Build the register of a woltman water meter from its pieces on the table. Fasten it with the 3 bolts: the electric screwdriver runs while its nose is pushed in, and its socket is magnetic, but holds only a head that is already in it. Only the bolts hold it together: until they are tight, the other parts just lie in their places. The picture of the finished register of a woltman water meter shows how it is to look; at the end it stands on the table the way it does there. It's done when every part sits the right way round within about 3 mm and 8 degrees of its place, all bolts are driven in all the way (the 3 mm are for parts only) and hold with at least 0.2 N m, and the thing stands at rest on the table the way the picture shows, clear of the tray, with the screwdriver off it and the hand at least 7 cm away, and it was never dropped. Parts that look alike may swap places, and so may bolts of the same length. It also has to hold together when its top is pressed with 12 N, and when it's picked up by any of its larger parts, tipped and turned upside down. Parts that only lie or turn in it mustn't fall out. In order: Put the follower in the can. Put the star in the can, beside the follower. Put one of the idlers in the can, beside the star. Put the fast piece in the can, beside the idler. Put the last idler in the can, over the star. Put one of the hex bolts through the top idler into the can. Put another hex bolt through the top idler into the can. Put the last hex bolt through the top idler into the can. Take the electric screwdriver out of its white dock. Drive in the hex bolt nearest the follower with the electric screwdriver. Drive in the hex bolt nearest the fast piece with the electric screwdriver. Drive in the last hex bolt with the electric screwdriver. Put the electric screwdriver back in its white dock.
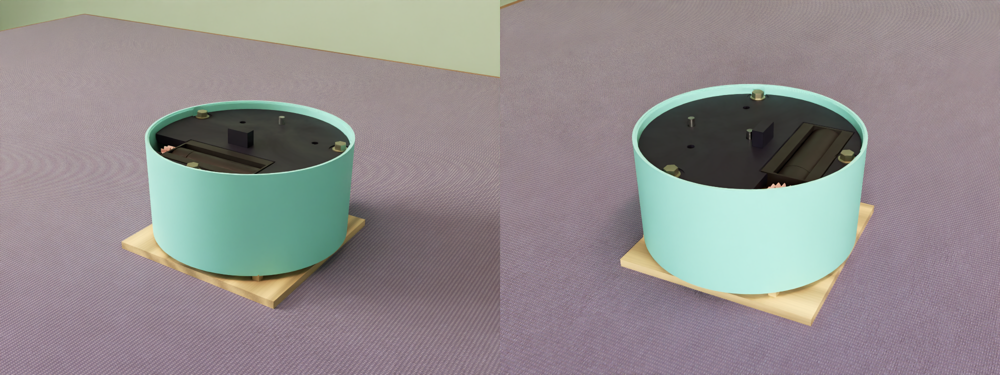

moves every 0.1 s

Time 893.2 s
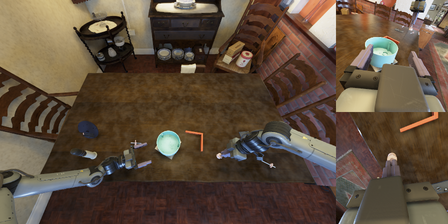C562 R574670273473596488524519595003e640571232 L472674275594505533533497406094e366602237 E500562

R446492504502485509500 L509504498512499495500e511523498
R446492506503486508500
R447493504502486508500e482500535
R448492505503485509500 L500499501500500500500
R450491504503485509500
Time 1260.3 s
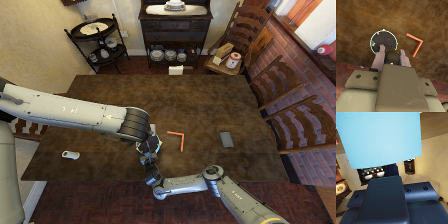C562 R461692294471534589405500469000e552644242 L471642299497594533600500509036e409543280 E500562

L472492517500486500500
L470502518500483500500
L471514517500481500500e491507498
L473521516500481500500
L478519513500484501500
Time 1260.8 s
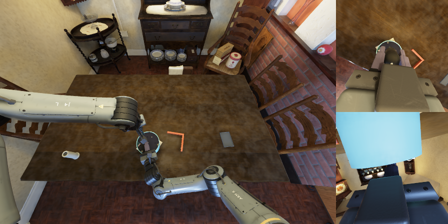C562 R461691294471534589405500469000e552644242 L456647308488594531593500538036e402545278 E500562

L483515509501487501500
L491510505501492500500
L496506502500497500500
L499502501500499500500
hold
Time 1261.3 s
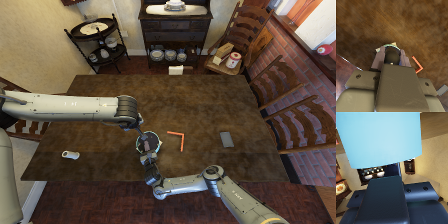C562 R461691294471535589405500469000e552644242 L451652311483594529587500550036e402549279 E500562

L501500499
hold
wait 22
L500503499
L500508498
L500510498
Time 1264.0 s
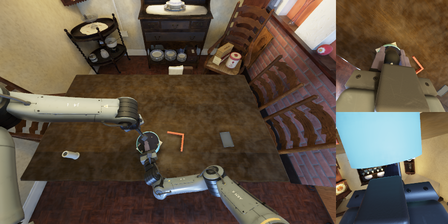C562 R461691294471535589405500469000e552644242 L451654310483594529587500550036e402550279 E500562

L501509499
L501507499
L500506499
L500504500
L500502500
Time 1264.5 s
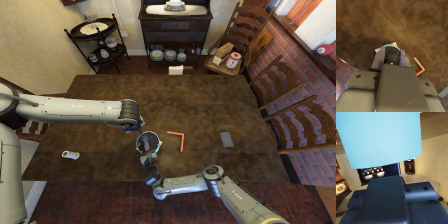C562 R461691294471534589405500469000e552644242 L451658311483594529587500550036e403553280 E500562

L500501500
hold
hold
hold
hold
hold
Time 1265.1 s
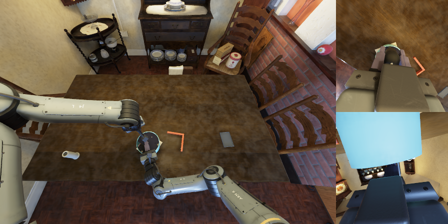C562 R461691294471535589405500469000e552644242 L451658311483594529587500550036e403553280 E500562

L500502499
L500503499
L500503499
L500503499
L500504499
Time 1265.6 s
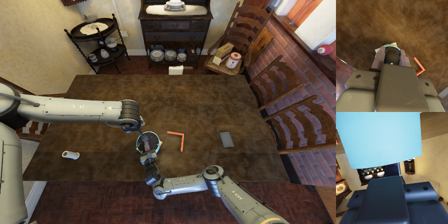C562 R461691294471535589405500469000e552644242 L451659310483594529587500550036e403553280 E500562

hold
hold
L500504499
hold
hold
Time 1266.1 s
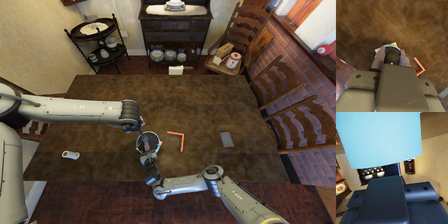C562 R461691294471534589405500469000e552644242 L451659311483594529587500550036e403554280 E500562

L500504499
hold
hold
L500504499
hold
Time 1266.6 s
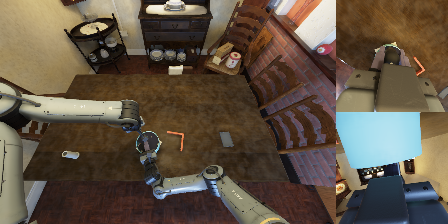C562 R461691294471534589405500469000e552644242 L451659311483594529587500550036e403554280 E500562

L500504499
L500505499
hold
hold
hold
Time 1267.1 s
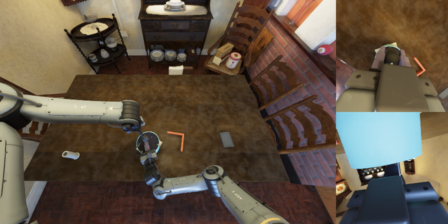C562 R461691294471534589405500469000e552644242 L451660311483594529587500550036e403554280 E500562

L500505499
hold
hold
R502507498
hold
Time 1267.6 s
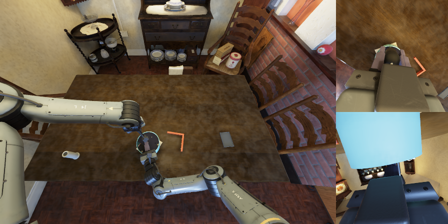C562 R461691294471534589405500469000e552644242 L451660311483594529587500550036e403554280 E500562

L500505499
hold
hold
hold
R502506498
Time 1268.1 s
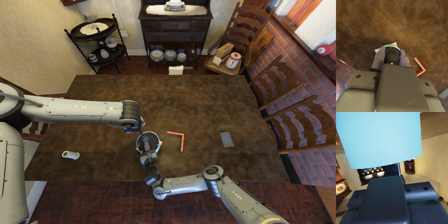C562 R461691294471534589405500469000e551644242 L451660311483594529587500550036e403555280 E500562

hold
hold
L500504499
hold
L500503499
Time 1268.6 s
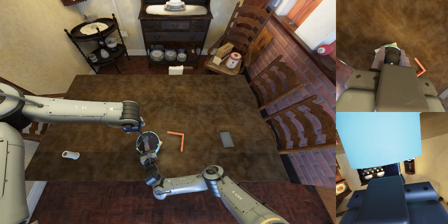C562 R461691294471534589405500469000e551644242 L451661311483594529587500550036e403555280 E500562

L500503499
R502507498 L500504499
L500504499
L500504499
L500505499
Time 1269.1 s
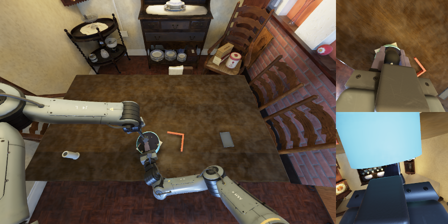C562 R461691294471534589405500469000e551644242 L451661311483594529587500550036e403555280 E500562

hold
R502506498
hold
hold
hold
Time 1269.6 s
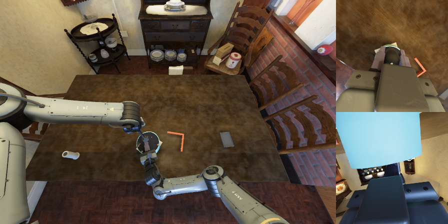C562 R461691294471534589405500469000e551644242 L451662311483594529587500550036e403555281 E500562

hold
Le477556493
hold
L499502499
L500501499e500497500
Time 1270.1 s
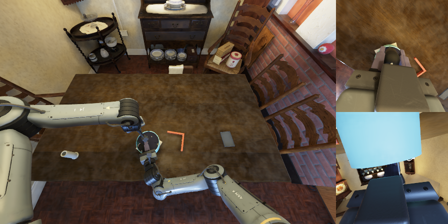C562 R461689294471534589405500469000e552644243 L451659311483594529587500550036e397566279 E500562

L501499499e503491501
L501497499e502489501
Re501499499 L500494499
L500491500e502486499
L500488500e503479499
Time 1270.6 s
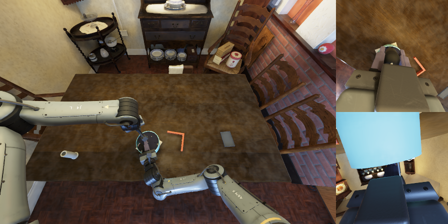C562 R461688294471534589405500469000e552643243 L451655311483594529587500550036e398560279 E500562

L501482500e504475499
R502505499 L501484500e504478498
L500489499e503483498
R502506499 L500493499
hold
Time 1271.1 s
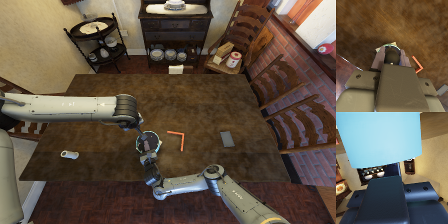C562 R461689294471535589405500469000e552644243 L451650311483594529587500550036e400551278 E500562

R501506499
hold
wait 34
L501498499500498499500e502496500
L501497498500494497500e503490498
L501495497501489495500e501488497
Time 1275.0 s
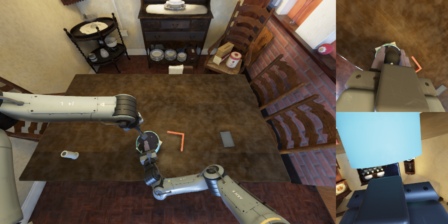C562 R461689294471534589405500469000e552644243 L452649310484594529584498554036e400549278 E500562

L501492494501482493500
L502489493502476490500
L501487492502470487500
L501485491501466486500e489487489
L502485491501464486500e492484489
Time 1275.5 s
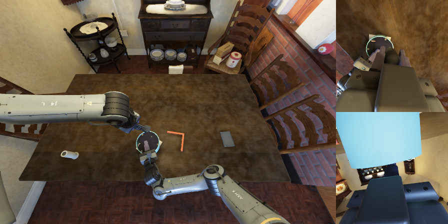C562 R461689294471534589405500469000e552644243 L452643307490596525547482587036e395545274 E500562

L502484492500464487500
L503484491499464487500
L502485492499464487500
L501485492499464487500e487497490
L501484492498464488500e491487488
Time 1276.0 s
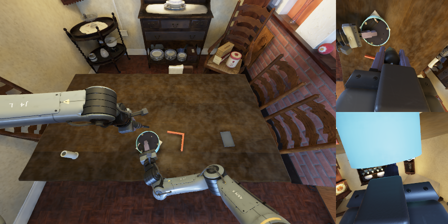C562 R461689294471535589405500469000e552644243 L453635302498598520475480595036e388543269 E500562

L502485492497464488500e492487488
L503485491496464488500
L503485491496464489500
L503486491495464490500
L503485491494464490500e491499490
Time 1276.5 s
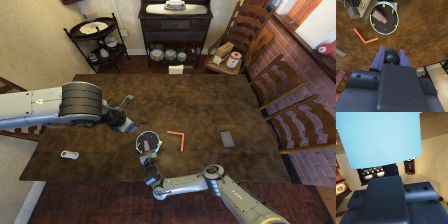C562 R461689294471535589405500469000e552644243 L455627298507599515417497556036e383541263 E500562

L503484491494463490500
L502484491494463490500
L501485492493464491500
L502486492491464491500e492499491
L503489491491464491500
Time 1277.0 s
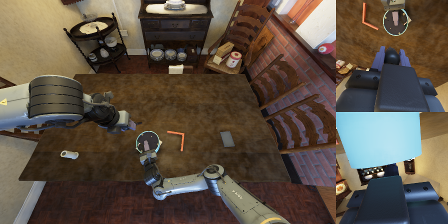C562 R461689294471535589405500469000e552644243 L456618293516598510402517488036e377540257 E500562

L502496491491464492500
L502506490490464493500
L503517488489464493500e492514497
L503527487489464493500
L502535487488464494500
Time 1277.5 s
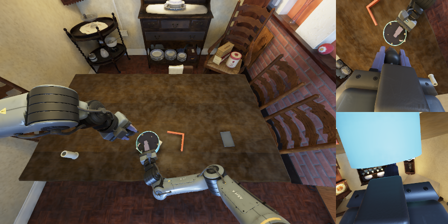C562 R461689294471535589405500469000e552644243 L457625287525597505436520425036e373548255 E500562

L502539486487465494500
L502539487488467494500
L502536488489470496500
L502530491490476497500
L501522494493484497500
